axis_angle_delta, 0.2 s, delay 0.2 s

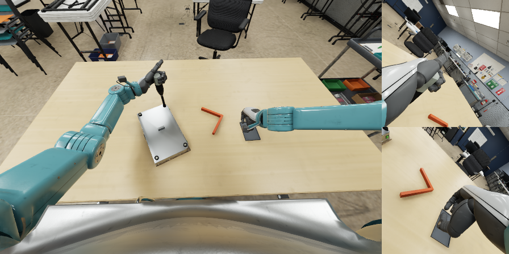R 452 -248 863, 0 1 -100, 100 1 0, 3, tips 18 34 106, 18 60 108, 7 44 74. L 623 81 988, -16 -99 3, -99 16 1, 0, tips 66 -95 80, 22 -37 74, 5 -35 72. Base. Head -1 58. Camera 129 -2 1370, 54 -1 -84, -2 -100 0

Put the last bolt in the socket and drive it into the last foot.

right position: 0.1 0.0 0.0; gripper: 0.4; thumb: 0.0 0.0 0.1; index: 0.0 0.0 0.0; middle: 0.0 0.0 -0.1
left position: 0.0 0.1 -0.7; rotation: -0.83 0.56 -0.02 0.8; thumb: -0.1 -0.1 0.0; index: 0.1 -0.3 -0.5; middle: 0.0 -0.3 -0.7
